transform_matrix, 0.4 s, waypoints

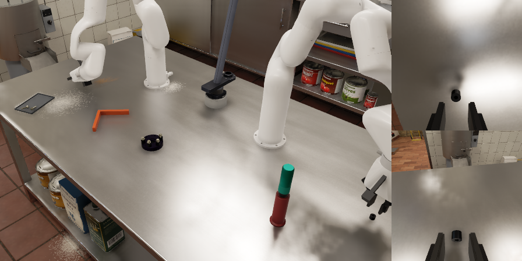R 325 -594 44, -16 -85 -50, -98 19 0, 31. L 179 778 68, 0 0 -100, -18 -98 0, 29. Camera 1080 886 861, -59 -55 -59, -68 73 0
right matrix: -0.090 -0.983 -0.162 0.325 -0.487 0.186 -0.853 -0.594 0.869 0.002 -0.495 0.044; gripper: 0.031
left matrix: 0.984 -0.177 0.004 0.179 -0.177 -0.984 0.000 0.778 0.004 -0.001 -1.000 0.068; gripper: 0.029

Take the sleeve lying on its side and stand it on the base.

right matrix: -0.093 -0.982 -0.165 0.321 -0.488 0.189 -0.852 -0.618 0.868 0.001 -0.497 0.029
left matrix: 0.984 -0.175 0.004 0.179 -0.175 -0.984 0.000 0.778 0.004 -0.001 -1.000 0.068
